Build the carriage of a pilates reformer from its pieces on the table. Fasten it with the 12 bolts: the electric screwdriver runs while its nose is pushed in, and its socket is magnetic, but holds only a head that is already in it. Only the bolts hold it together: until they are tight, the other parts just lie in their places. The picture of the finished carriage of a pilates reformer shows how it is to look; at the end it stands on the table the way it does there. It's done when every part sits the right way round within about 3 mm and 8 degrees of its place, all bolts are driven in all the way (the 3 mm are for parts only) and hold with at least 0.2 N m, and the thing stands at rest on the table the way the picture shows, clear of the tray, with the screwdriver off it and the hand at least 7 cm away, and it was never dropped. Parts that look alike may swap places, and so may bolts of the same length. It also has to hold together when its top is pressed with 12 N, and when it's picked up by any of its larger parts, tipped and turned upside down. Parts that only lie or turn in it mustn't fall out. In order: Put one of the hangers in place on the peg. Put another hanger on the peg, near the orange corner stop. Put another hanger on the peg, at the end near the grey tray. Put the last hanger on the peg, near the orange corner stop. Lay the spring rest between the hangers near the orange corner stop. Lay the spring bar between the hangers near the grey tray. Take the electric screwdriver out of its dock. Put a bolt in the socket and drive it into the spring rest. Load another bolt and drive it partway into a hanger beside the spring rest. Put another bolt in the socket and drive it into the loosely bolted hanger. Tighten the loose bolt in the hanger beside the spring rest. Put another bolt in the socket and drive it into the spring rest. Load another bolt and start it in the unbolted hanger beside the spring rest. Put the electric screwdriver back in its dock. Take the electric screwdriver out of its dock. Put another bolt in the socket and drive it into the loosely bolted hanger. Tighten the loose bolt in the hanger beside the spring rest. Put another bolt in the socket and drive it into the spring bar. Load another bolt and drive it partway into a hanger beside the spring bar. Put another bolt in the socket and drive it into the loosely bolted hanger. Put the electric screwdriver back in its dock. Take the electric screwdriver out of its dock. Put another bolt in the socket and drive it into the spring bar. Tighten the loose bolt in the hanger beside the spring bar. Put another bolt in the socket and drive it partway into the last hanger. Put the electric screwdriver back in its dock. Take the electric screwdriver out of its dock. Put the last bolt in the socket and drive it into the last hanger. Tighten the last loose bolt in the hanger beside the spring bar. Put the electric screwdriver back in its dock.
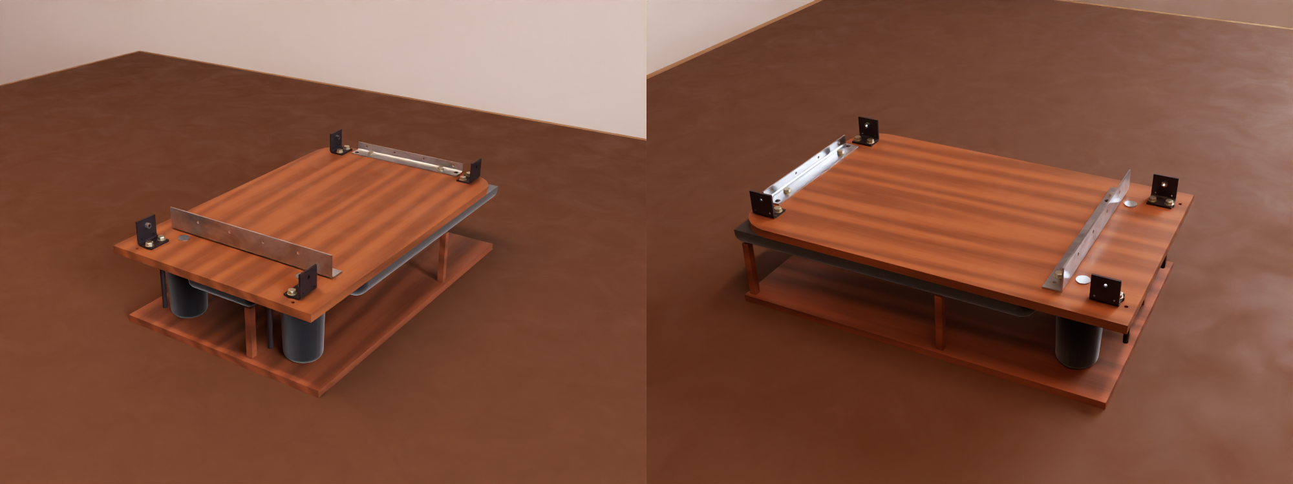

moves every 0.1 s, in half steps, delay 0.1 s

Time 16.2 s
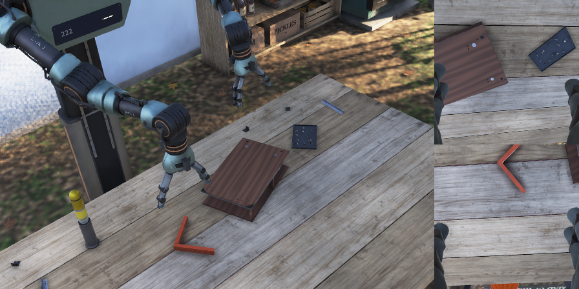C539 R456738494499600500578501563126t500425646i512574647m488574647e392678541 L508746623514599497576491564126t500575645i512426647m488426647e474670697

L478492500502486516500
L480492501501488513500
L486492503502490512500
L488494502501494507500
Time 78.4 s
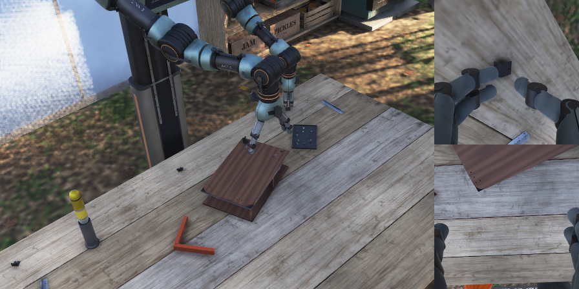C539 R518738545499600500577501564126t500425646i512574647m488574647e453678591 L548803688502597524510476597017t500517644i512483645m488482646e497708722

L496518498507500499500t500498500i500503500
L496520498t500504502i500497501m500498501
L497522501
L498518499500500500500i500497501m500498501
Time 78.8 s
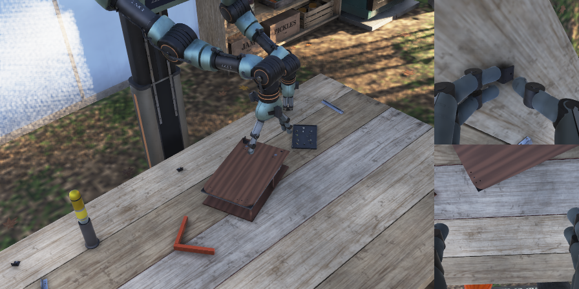C539 R518738544499600500577501564126t500425646i512574647m488574647e453678591 L548808688503596528510472595016t500517645i512484646m488483646e497709717

L497512501
L498506499
hold
Lm500498501
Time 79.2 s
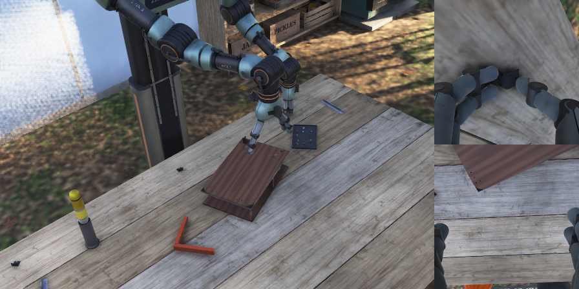C539 R518738544499600500577500564126t500425646i512574647m488574647e453678591 L548810687503596528510472595018t500519646i512483646m488484646e498709715

Li500498501
Li500497501m500497501
hold
Li500497502m500496502
Li500496502
Lm500495502
hold
Li500495502
Lm500494502
hold
hold
Li500494502m500494501
Lm500493501
hold
hold
Li500494502m500494502
hold
Li500493502
hold
hold
Lm500495502
hold
Li500493502
hold
hold
hold
Li500492502m500495503
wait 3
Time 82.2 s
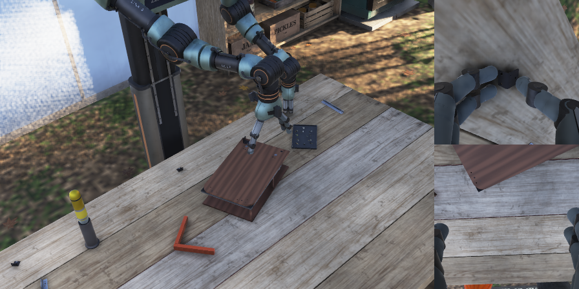C539 R518738544499600500577500564126t500425646i512574647m488574647e453678591 L548810687503596528510472595020t500519646i512481647m488482647e498709716

hold
hold
hold
Li500494502m500494502
hold
hold
Lm500494501
hold
hold
hold
hold
Li500495502
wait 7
L498502504t500496500i500500501m500500501
Lt500494500i500504501m500504501
Li500505500m500505500
Lt500494500i500506500m500506500
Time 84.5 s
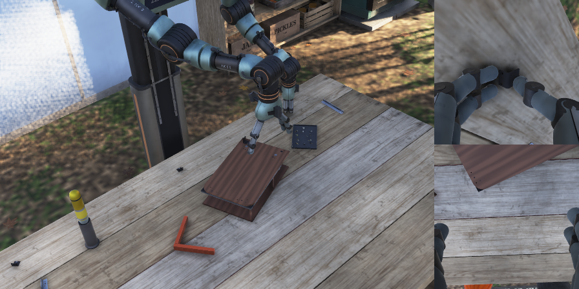C539 R518738544499600500577500564126t500425646i512574647m488574647e453678591 L548810687503596528510472595012t500514646i512485647m488485647e498709716

Lt500494500i500506500m500506500
Lt500494500i500505500m500505500
Lt500500499i500501500m500506500
L497500501t500496498i500503499m500503499
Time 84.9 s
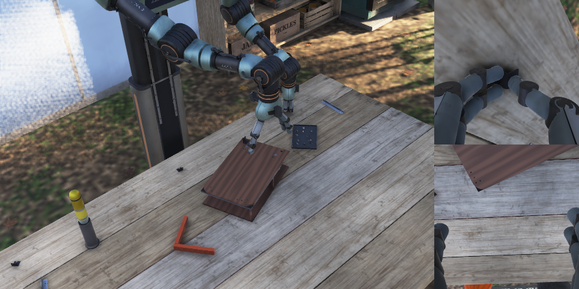C539 R518738545499600500577501564126t500425646i512574647m488574647e453678591 L548810688503596528510472595005t500511646i512488647m488489648e498709716

Lt500493496i500505497m500505497
Lt500492497i500505498
Li500505498
Lm500505498
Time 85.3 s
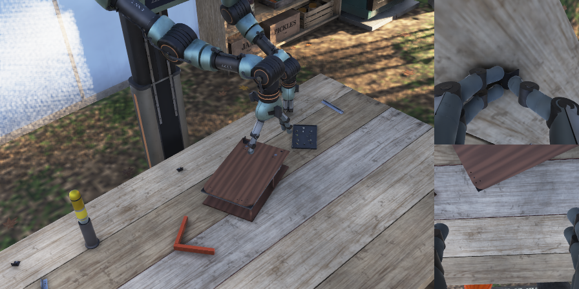C539 R518738545499600500577501564126t500425646i512574647m488574647e453678591 L548810688503596528510472595004t500510645i512489647m488489647e498709716

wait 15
L498496499
L498490499
L497482501
L497480503494500500500
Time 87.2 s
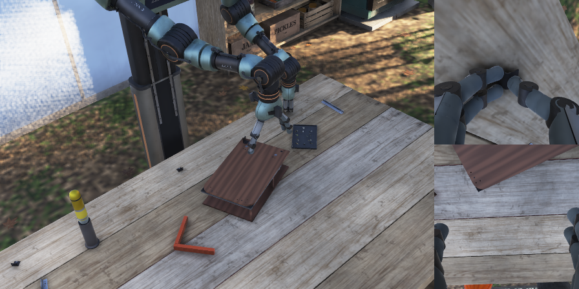C539 R518738544499600500577501564126t500425646i512574647m488574647e453678591 L548809688503596528510472595004t500510645i512489647m488489647e498709717

L498482504484500502500
L498488504475500503500
L498492506467500501500
L498496506464500503500
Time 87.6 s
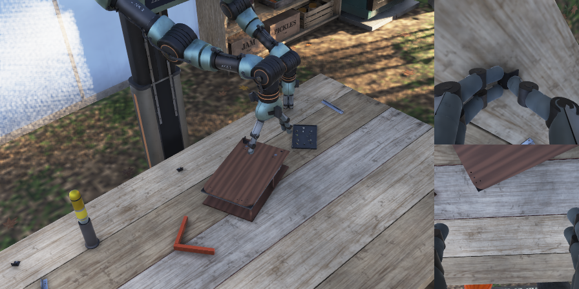C539 R518738544499600500577501564126t500425646i512574647m488574647e453678591 L548806688501599514510486598004t500510645i512489647m488489647e498705728

L498496506465500505500
L498496504466500503500
L498496506464500503500
L497498507464500503500
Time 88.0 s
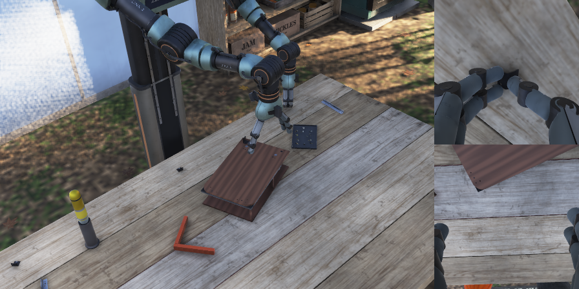C539 R518738545499600500577501564126t500425646i512574647m488574647e453678591 L548806688498599488511512599004t500509645i512489647m488489647e501699738

L500498506464500503500
L500498506464500503500
L497500507466500503500
L498500506465500505500
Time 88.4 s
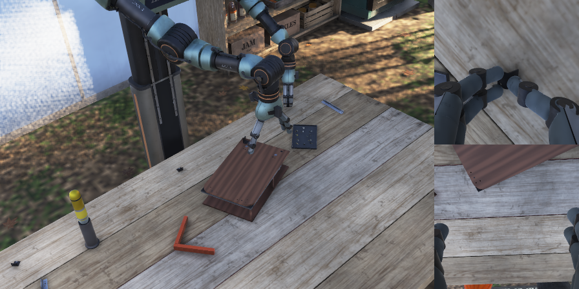C539 R518738545499600500577501564126t500425646i512574647m488574647e453678591 L548806690496593463510538592003t500509645i512489647m488489647e504695742

L498500504464500504500
L500502504464500503500
L498504506464500503500
L498504504467500501500
